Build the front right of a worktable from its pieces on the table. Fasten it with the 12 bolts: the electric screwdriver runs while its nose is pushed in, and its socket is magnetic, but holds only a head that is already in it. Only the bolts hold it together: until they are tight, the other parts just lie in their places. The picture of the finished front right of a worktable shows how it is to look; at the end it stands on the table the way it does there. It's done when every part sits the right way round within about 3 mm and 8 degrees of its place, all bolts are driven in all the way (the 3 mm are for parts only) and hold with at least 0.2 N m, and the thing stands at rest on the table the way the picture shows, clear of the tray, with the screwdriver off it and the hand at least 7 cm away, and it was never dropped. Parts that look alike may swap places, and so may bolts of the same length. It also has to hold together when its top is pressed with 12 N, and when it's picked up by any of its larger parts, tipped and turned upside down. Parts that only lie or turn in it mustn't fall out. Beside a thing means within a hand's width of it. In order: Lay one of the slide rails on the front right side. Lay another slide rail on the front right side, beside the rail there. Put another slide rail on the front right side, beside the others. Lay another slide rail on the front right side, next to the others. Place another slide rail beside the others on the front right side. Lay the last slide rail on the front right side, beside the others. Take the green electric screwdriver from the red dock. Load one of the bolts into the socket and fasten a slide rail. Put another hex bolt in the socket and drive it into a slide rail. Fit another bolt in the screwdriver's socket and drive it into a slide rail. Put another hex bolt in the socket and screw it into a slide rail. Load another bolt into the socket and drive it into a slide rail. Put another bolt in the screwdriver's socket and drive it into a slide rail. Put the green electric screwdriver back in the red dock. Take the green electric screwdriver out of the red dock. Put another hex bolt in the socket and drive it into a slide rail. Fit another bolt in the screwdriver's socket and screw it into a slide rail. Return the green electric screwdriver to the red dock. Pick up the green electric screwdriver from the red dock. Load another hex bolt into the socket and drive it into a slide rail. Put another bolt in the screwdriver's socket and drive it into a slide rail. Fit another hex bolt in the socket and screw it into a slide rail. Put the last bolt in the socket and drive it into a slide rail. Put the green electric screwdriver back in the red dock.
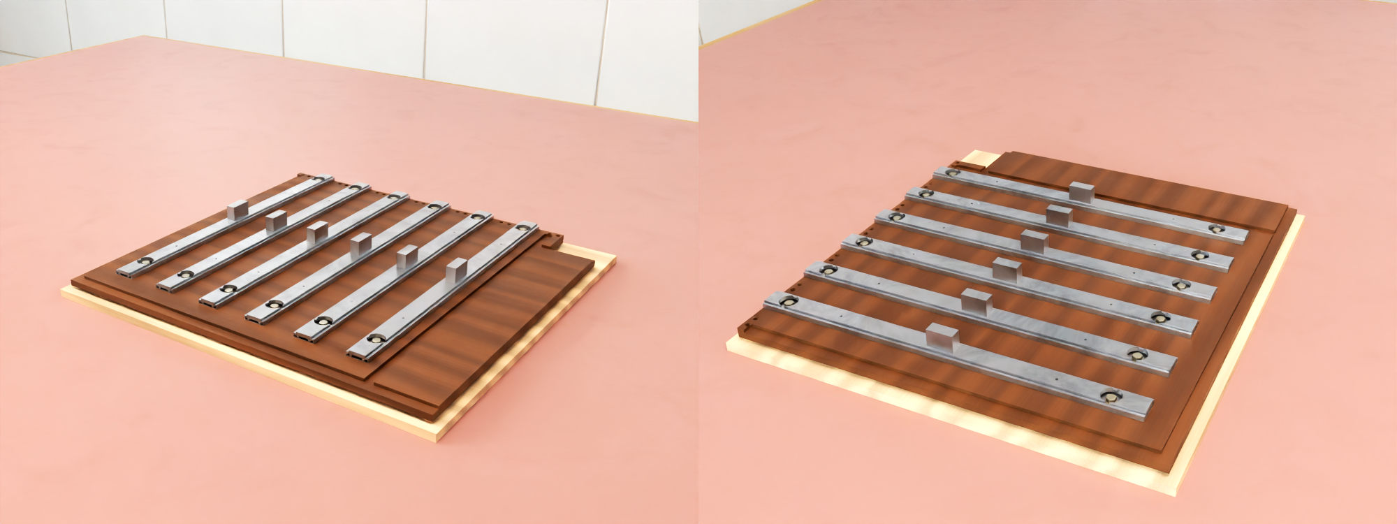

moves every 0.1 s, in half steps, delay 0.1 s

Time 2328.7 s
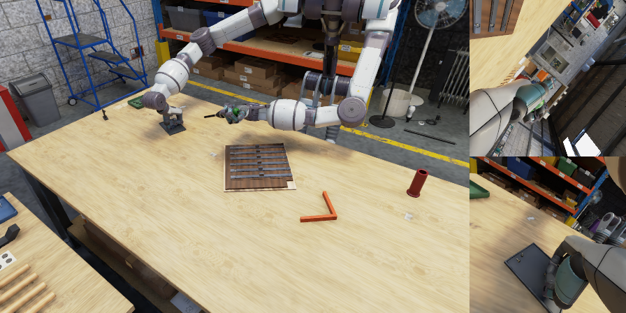C537 R413713595495600505563500577000t524549633i528565635m509555584e456618655 L488638526458413473535457584000t585383598i531440603m507448592e621660533

R500504500
Re517536504
R500502500
R500496502
R498488500e493484504
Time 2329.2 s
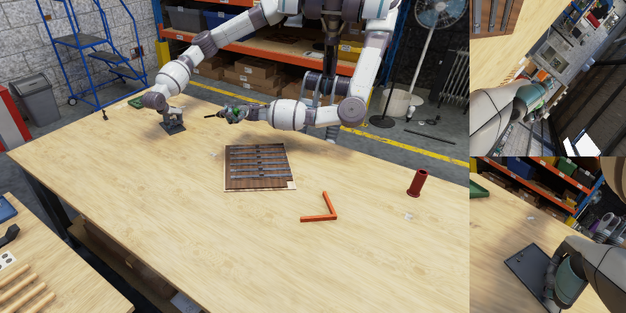C537 R413713595495600504563500577000t524549633i528564635m509555584e458622655 L488638526458413473535457584000t585383598i531440603m507448592e621660533

R498482500
R498480502e491480504
R500488502
R500494500
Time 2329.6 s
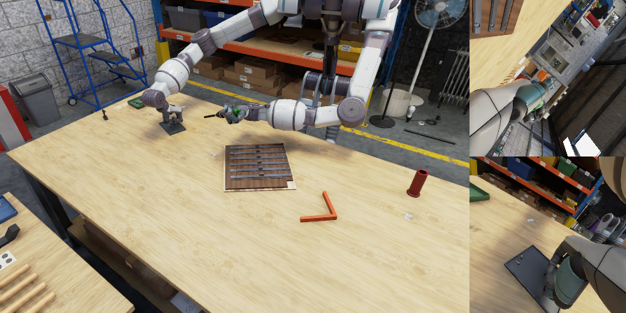C537 R413710595495600505563500577000t524549633i528565635m509555584e456619656 L488638526458413473535457584000t585383598i531440603m507448592e621660533

hold
hold
hold
hold
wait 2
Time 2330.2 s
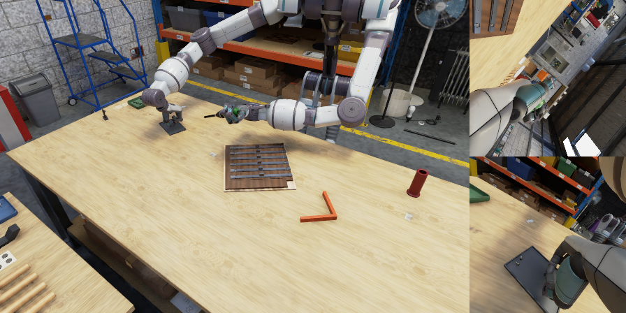C537 R413709595495600504563500577000t524549633i528565635m509555584e456618656 L488638526458413473535457584000t585383598i531440603m507448592e621660533

hold
hold
hold
hold
hold
hold
hold
hold
hold
hold
hold
hold
hold
hold
hold
hold
hold
hold
hold
hold
hold
hold
hold
hold
hold
Rt501503499
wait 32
R500488500500502500500e494488501
